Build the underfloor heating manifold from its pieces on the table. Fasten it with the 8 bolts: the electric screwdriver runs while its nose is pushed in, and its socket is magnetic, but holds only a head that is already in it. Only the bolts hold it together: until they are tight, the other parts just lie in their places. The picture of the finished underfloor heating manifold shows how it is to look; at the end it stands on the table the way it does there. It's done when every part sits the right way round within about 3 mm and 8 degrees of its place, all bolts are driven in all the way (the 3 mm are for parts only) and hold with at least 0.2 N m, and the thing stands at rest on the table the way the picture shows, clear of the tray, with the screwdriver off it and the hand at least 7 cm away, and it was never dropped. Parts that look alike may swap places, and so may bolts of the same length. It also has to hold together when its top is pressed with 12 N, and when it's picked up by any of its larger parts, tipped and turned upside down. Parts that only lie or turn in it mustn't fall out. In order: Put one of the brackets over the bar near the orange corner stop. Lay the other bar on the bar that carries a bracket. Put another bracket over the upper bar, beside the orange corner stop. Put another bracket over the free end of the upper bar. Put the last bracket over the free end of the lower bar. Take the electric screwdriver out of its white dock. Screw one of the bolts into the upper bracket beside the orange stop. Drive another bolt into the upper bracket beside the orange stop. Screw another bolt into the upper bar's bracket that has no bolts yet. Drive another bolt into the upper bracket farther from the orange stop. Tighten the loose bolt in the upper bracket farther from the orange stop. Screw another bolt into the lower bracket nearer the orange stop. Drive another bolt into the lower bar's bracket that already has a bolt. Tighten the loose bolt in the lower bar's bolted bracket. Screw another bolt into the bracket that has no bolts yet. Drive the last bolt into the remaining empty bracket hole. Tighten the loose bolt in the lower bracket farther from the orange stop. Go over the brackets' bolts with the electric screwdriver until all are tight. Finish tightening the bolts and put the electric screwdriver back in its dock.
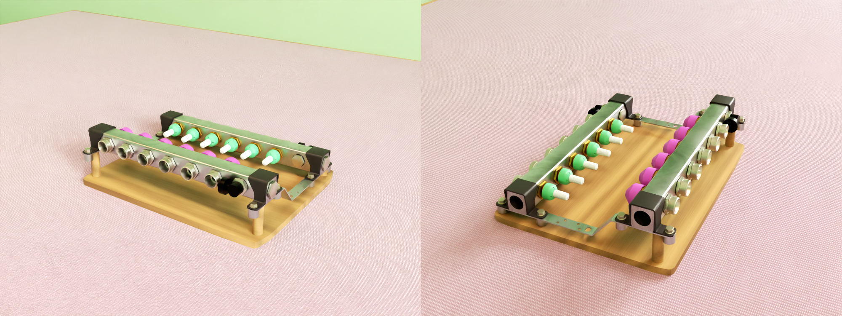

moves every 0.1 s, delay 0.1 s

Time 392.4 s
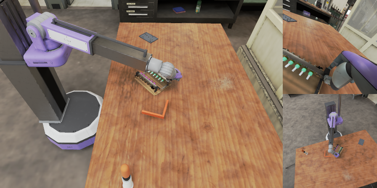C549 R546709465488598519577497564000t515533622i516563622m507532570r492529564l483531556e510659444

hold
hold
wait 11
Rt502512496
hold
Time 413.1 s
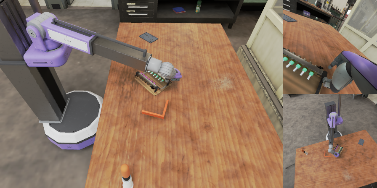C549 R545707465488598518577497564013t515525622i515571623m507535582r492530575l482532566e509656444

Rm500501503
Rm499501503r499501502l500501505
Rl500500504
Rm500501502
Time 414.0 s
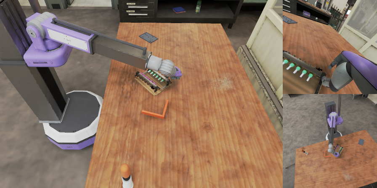C549 R545705465488598518577497564010t534532622i516574622m505540593r491532581l481533572e509655444

Rt534558462i507513488m500544522r496544529l488529523
Rt508550463i504508492m501540514r497546521l485532519
Rt498528477i503505496m500524506r499528509l490527509
Rt497511491i501503498m500513502r499514502l496517503
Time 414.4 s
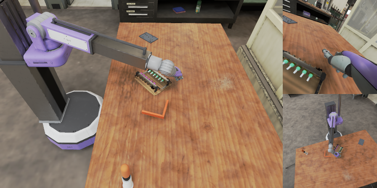C549 R545705465488598518577497564000t567592582i523587611m506587616r487580611l468566596e509655444

Rt498503499r499507500l498509500
Rt497501501i500500499l500505500
Rt498502500r500503500
Rt499501499
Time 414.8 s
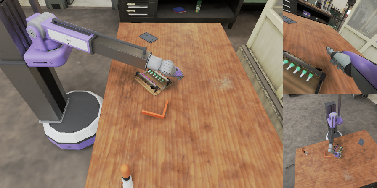C549 R545705465488598518577497564000t565595581i523589610m505593616r486586611l467576596e509655444

hold
hold
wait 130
R499497499
R498492497501501499500
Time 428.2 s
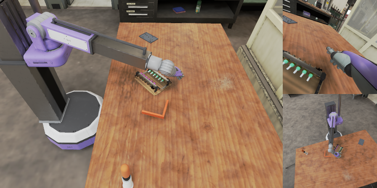C549 R545705465488598518577497564000t564595580i523589610m505593616r486587611l467576596e509655444

R497485493502502499500
R495474489503503498500
R494464485504505498500
R492455481505506497500
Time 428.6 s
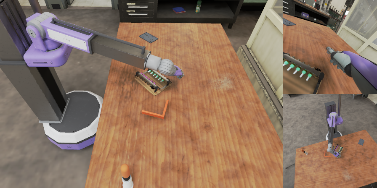C549 R544698462491597522579494561000t564595580i523589610m505593616r486587611l467576596e505648440

R491450477505507497500
R491447474506507497500
R490447472506508497500
R489449471507508496500
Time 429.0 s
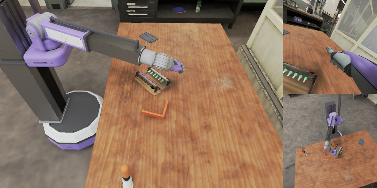C549 R541678453497595530584486552000t564595580i523589610m505593616r486587611l467576596e498633430

R488451469508510496500
R487454464510511495500
R486460460510512495500
R484467457511513494500
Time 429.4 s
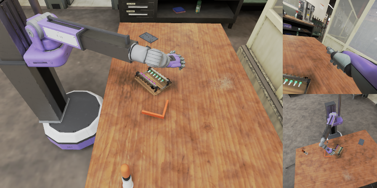C549 R537658440508591541589475538000t564595580i523589610m505593616r486587611l467576596e487622417

R482475455512514494500
R481482454512515493500
R481488453512515493500
R480490453512515493500
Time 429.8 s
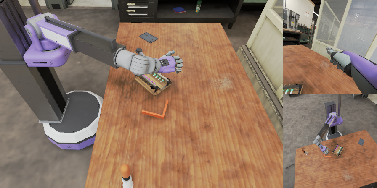C549 R531648421525582551592463514000t564595580i523589610m505593616r486587611l467576596e473622402

R480491452512515494500
R479492452512514494500
R480492454512514494500
R480492454512515493500
